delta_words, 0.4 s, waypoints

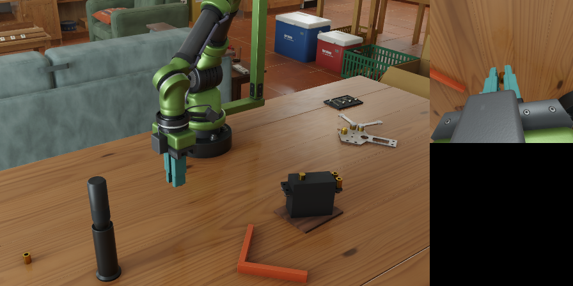R -86 541 887, 0 100 0, -62 0 79, 13. Camera 647, 0 46 89, 100 0 0

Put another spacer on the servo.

R right 156 up 20 near 5 cw 19 close 13
